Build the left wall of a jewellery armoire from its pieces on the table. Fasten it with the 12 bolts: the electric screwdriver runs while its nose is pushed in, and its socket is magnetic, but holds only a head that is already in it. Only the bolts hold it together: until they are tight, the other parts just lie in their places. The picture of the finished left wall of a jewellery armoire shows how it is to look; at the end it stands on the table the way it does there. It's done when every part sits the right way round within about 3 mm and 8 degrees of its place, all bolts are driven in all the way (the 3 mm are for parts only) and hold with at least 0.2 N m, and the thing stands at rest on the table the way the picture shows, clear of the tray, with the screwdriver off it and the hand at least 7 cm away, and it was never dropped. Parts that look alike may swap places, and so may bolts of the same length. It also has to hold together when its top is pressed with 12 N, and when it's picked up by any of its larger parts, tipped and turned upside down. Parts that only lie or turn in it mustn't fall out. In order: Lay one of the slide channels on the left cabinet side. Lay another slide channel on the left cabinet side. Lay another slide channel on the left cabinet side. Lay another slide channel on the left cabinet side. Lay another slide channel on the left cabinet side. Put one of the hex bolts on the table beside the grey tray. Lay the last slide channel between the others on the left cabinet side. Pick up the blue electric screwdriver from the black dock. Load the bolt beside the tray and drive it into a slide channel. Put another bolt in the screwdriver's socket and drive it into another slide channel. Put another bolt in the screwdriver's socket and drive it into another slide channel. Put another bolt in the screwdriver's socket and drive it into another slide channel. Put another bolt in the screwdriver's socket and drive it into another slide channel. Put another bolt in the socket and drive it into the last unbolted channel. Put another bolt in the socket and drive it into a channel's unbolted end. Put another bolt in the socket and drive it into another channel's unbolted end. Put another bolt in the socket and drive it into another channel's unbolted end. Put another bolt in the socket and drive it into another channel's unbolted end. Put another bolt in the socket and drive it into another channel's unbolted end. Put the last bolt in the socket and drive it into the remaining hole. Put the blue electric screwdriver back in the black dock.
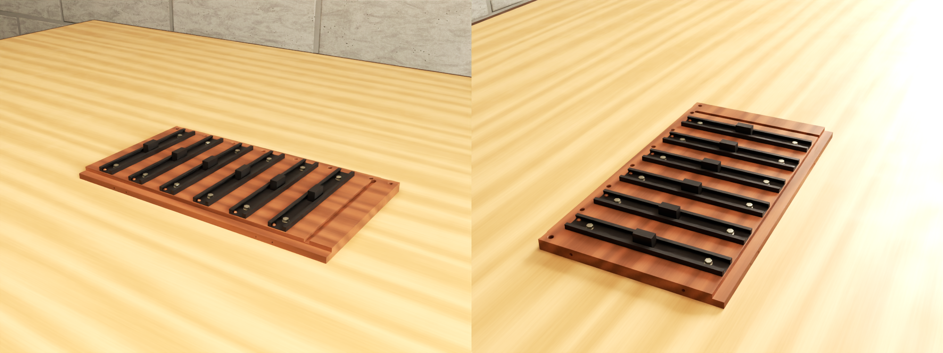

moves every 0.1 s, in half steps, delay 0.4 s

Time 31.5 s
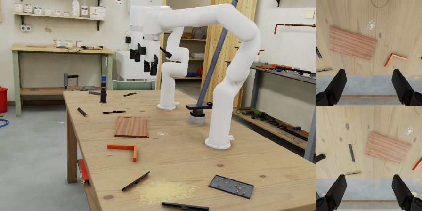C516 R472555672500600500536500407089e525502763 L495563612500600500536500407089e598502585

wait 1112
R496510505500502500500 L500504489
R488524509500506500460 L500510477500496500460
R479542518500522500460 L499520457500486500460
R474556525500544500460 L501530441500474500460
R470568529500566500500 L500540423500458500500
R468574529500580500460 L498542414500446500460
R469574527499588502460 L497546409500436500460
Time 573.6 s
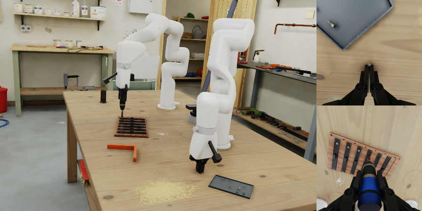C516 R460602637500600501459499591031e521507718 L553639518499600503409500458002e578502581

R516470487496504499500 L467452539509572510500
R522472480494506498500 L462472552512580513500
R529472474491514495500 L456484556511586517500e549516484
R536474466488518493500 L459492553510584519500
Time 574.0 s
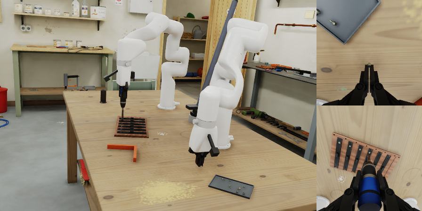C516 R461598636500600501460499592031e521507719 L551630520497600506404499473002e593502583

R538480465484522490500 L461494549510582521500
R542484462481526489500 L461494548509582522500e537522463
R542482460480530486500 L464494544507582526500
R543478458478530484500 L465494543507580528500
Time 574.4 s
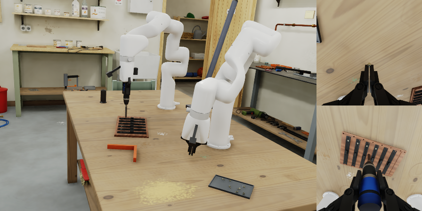C516 R466592631502600495467505594031e522506721 L543625530493599515405489530002e608505583

R542482460479532482500 L466492541506580530500
R541482458479532482500 L466494541505578532500
R543484458480532480500 L465494543504578536500e535544447
R542482460480528480500 L464494544504576536500
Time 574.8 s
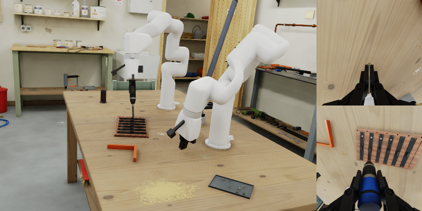C516 R474589624507598483484518597031e522504724 L536624539490596525436474573002e616510576

R542482462482526480500 L464492546503576539500
R541486464485524482500 L461492548502574541500
R539488463487520483500 L461494548499572542500
R531494467488516485500 L458494551499572544500e511560440
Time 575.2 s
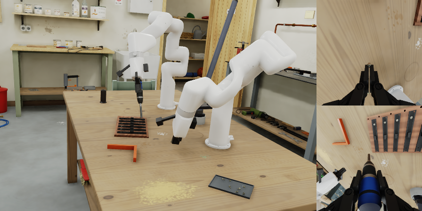C516 R483585615515593466510533594031e522504727 L529623548486592536495463593002e623517566

R524502470491512488500 L455494554498570546500
R518510475495508492500 L452494555499562544500
R511512483495504496500e513506483 L454494549499550538500
R505510487496502499500 L461494541499536527500
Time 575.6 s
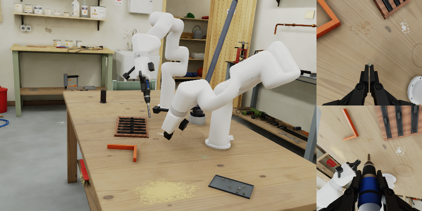C516 R492582606520585451533541585031e523503728 L520621559481586547560472575002e627527554

R505510491 L474494531499518515500
R505508493 L484496520500506506500
L495498509
hold
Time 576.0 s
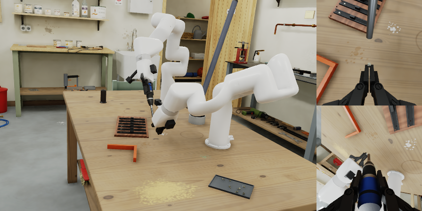C516 R496584601522582447540542582031e525504725 L511620569479581555590494544002e625539542

L500500500
hold
hold
hold
